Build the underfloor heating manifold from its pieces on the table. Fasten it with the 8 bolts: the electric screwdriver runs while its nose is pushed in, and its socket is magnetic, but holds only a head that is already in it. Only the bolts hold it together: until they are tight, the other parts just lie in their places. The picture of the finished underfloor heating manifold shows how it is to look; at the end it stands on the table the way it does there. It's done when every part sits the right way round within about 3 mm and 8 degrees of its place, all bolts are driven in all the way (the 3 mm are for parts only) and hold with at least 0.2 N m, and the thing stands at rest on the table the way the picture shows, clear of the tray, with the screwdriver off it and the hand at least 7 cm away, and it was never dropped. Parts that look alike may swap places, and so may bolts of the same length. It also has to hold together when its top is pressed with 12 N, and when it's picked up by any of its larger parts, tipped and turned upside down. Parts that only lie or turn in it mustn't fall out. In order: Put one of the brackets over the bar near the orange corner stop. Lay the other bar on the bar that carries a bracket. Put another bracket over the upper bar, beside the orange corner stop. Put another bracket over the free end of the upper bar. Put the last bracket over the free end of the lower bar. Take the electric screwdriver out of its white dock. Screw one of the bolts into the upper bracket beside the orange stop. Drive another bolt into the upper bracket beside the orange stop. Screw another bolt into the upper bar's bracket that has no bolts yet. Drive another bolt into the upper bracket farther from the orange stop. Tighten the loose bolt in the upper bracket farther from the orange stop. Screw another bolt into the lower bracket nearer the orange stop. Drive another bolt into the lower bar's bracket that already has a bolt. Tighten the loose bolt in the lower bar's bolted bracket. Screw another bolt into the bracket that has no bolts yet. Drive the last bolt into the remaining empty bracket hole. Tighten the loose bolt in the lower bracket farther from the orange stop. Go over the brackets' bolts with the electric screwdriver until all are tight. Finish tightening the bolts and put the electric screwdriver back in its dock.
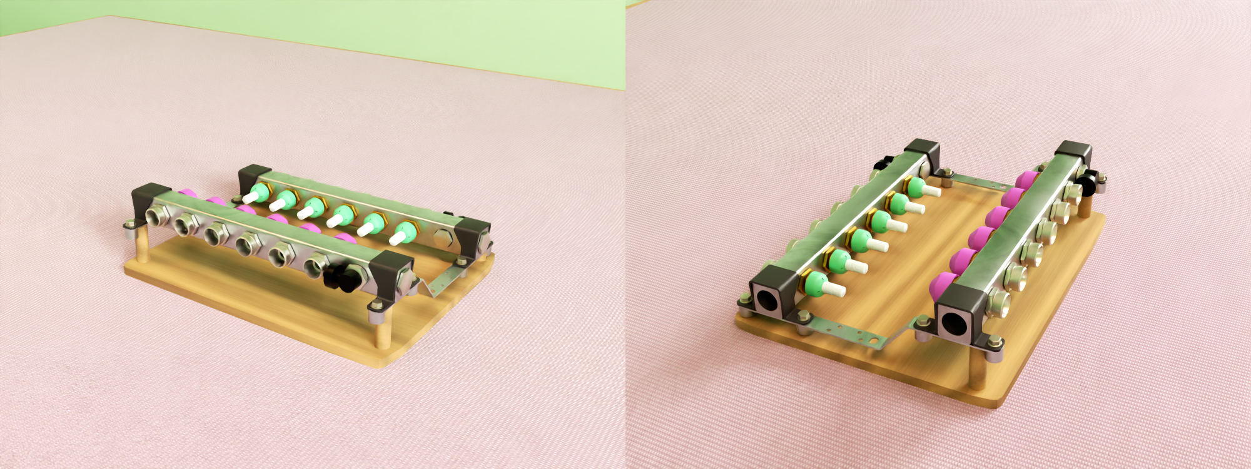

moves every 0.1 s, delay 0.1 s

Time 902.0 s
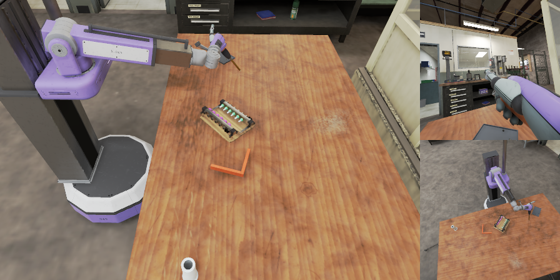C549 R502683582468547583567450554000t565595580i522531565m505529567r489529568l472537572e477670521

R523478450505507509500
R522478450505506509500
R522479450505506509500
R522481449505507509500
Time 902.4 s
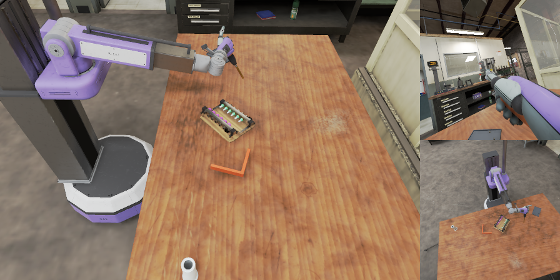C549 R512674562470536589579457544000t565595580i522531565m505529567r489529568l472537572e482666504

R523482448505507509500
R523483449505506509500
R523483450505506508500
R522484451504507508500
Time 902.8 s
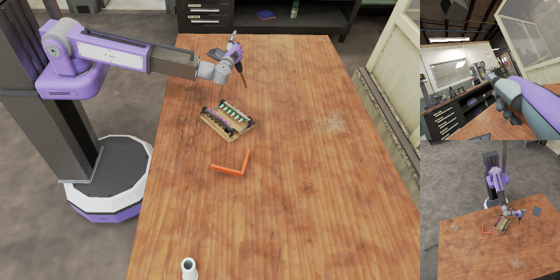C549 R522667541475525593588465533000t565595580i522531565m505529567r489529568l472537572e487663487

R522485450504507508500
R522486449505506509500
R522488448505506509500
R521489448504506508500
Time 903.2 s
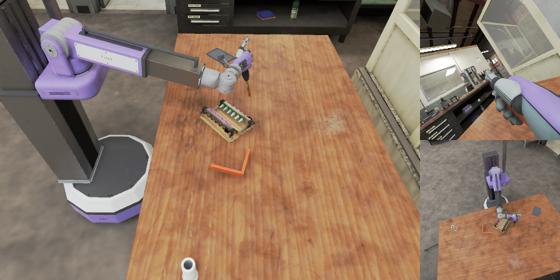C549 R532662520481515597594475523000t565595580i522531565m505529567r489529568l472537572e492661471

R520488448504507508500
R520488448504507508500
R520489448504506508500
R520492449504506508500
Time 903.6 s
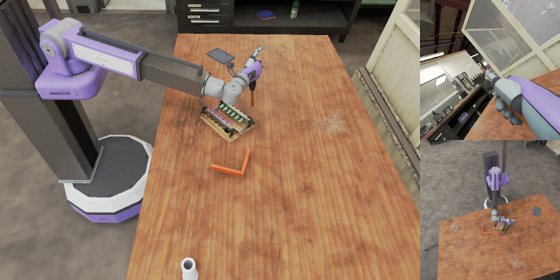C549 R541657499488507599598486513000t565595580i522531565m505529567r489529568l472537572e497658454

R517495456504505507500
R512499467503504505500
R505504484501503503500
R501507495
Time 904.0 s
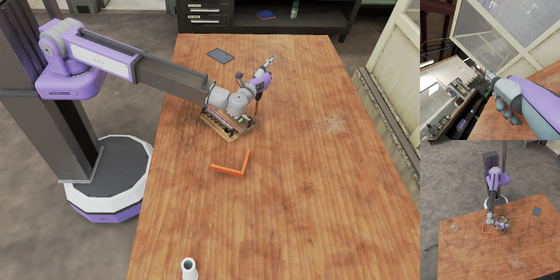C549 R547658485494501600600494506000t565595580i522531565m505529567r489529568l472537572e500659443

R499504501
hold
hold
hold
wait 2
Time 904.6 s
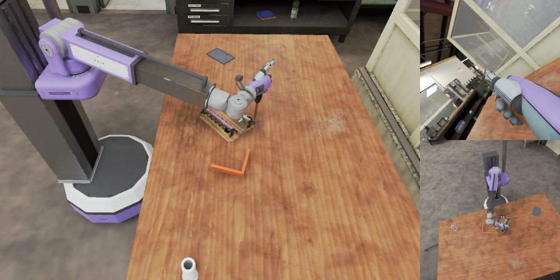C549 R547659485494501600600493506000t565595580i522531565m505529567r489529568l472537572e500660443

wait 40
R499500500
R499503501
R499506501
R499509501
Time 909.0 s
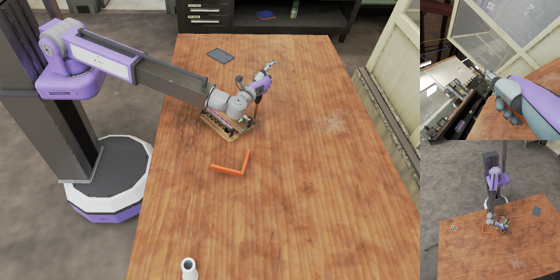C549 R547660485494501600600493506000t565595580i522531565m505529567r489529568l472537572e500662443

R499510500
R499509500
R499507500
hold
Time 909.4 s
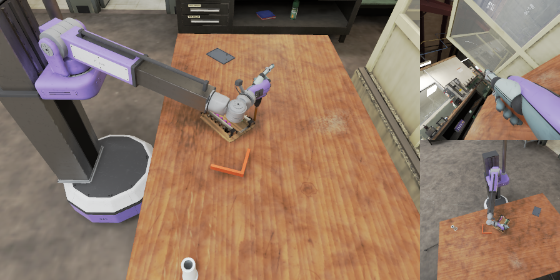C549 R547665485494501600600493506000t565595580i522531565m505529567r489529568l472537572e500666443

hold
hold
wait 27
R499499500
R499500500
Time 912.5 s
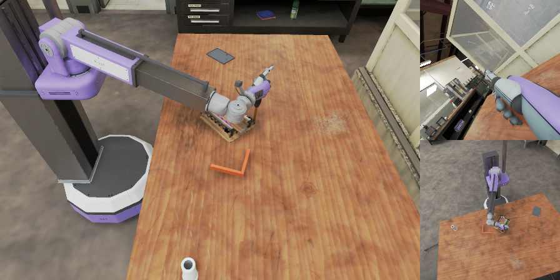C549 R547665485494501600600493506000t565595580i522531565m505529567r489529568l472537572e500666443

R499501501
hold
R499500500
hold
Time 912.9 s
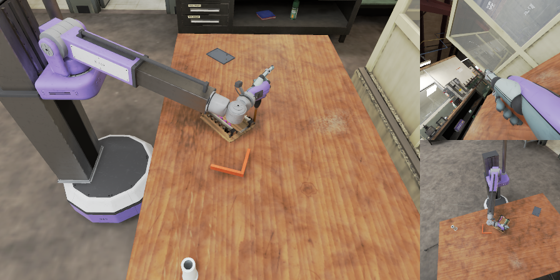C549 R547666486494501600600493506000t565595580i522531565m505529567r489529568l472537572e500667443

hold
R499500500
R500501500
R499501500
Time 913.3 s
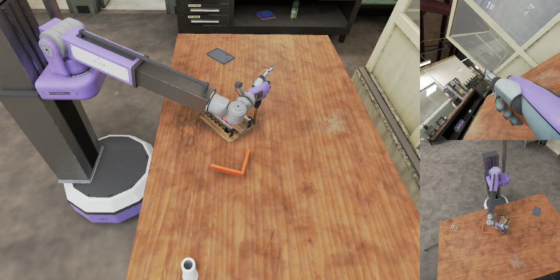C549 R547667485494501600600493506000t565595580i522531565m505529567r489529568l472537572e500667443

R499501500
hold
R499498500
hold
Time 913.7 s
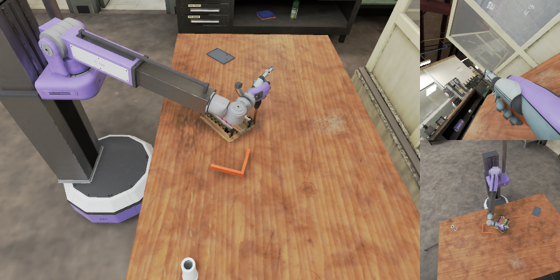C549 R547667486494502600600493506000t565595580i522530565m505529567r489529568l472537572e500667443

hold
hold
R499499500
hold
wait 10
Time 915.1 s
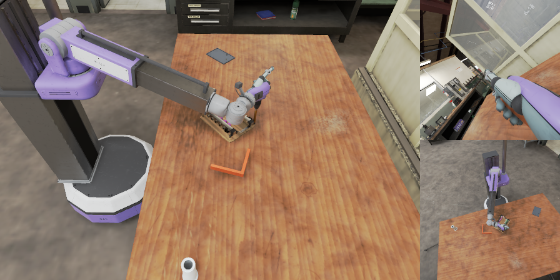C549 R547667486494502600600493506000t565595580i522530565m505529567r489529568l472537572e500667443

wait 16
R499498500
R499497500
hold
hold
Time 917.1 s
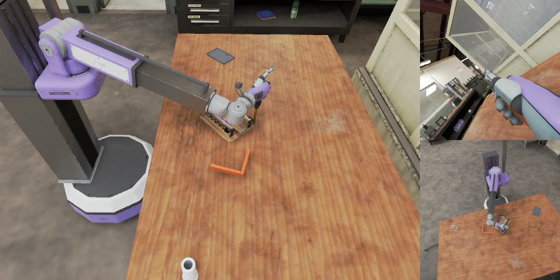C549 R547667486494501600600494506000t565595580i522531565m505529567r489529568l472537572e500667443

hold
hold
R499499500
R499500501
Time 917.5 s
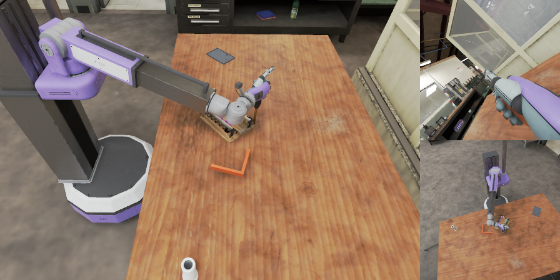C549 R547667486494501600600493506000t565595580i522531565m505529567r489529568l472537572e500667443

hold
hold
hold
hold
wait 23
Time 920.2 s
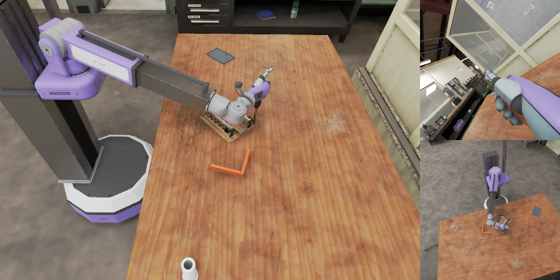C549 R547667486494502600600493506000t565595580i522531565m505529567r489529568l472537572e500667443

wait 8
R499498499
R499497499
hold
R498497500
R498498500
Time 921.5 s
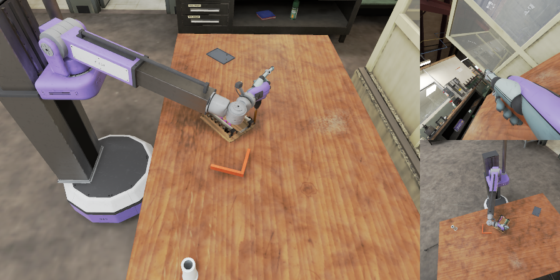C549 R547667486494502600600493506000t565595580i522531565m505529567r489529568l472537572e500667443

R498499500
R498500500
R498500500
R499500500
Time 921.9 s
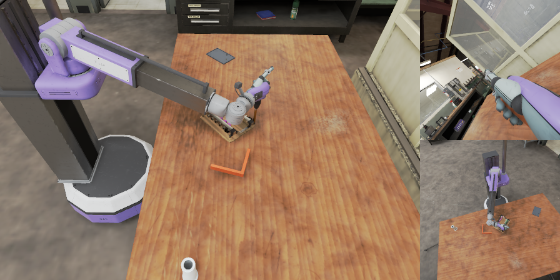C549 R547667486494502600600493506000t565595580i522531565m505529567r489529568l472537572e500667443

hold
hold
hold
hold
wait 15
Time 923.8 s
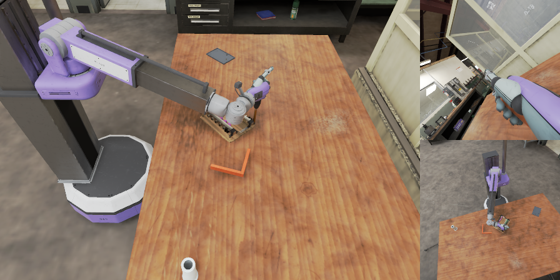C549 R547667486494502600600493506000t565595580i522530565m505529567r489529568l472537572e500667443

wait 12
R499499499
R499497499
hold
hold
R499498500
hold
R499499500
